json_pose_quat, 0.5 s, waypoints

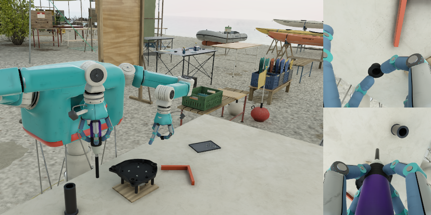R 399 -209 287, 2 0 -100, -80 60 -1, 28, tips 0 -22 120, 20 0 119, 0 19 119, -21 0 120. L 353 210 136, -1 0 -100, 100 0 -1, 18, tips 0 16 110, 82 0 118, 0 -16 111, -85 0 117. Base. Camera 1049 -732 675, -57 76 -32, 79 61 5
{"right": {"position": [0.399, -0.209, 0.287], "rotation": [0.009, -0.445, 0.895, -0.003], "gripper": 0.028, "thumb": [0.000, -0.022, 0.120], "index": [0.020, 0.000, 0.119], "middle": [0.000, 0.019, 0.119], "ring": [-0.021, 0.000, 0.120]}, "left": {"position": [0.353, 0.210, 0.136], "rotation": [0.002, -0.707, -0.707, 0.004], "gripper": 0.018, "thumb": [0.000, 0.016, 0.110], "index": [0.082, 0.000, 0.118], "middle": [0.000, -0.016, 0.111], "ring": [-0.085, 0.000, 0.117]}, "base": [0.000, 0.000, 0.000]}

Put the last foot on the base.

{"right": {"position": [0.399, -0.209, 0.288], "rotation": [0.009, -0.445, 0.895, -0.004], "gripper": 0.013, "thumb": [-0.001, 0.003, 0.104], "index": [-0.014, -0.001, 0.094], "middle": [-0.004, -0.012, 0.097], "ring": [0.015, -0.001, 0.093]}, "left": {"position": [0.368, 0.097, 0.129], "rotation": [0.000, -0.707, -0.707, 0.005], "gripper": 0.003, "thumb": [0.000, 0.014, 0.109], "middle": [0.000, -0.012, 0.108], "ring": [-0.089, 0.000, 0.115]}}
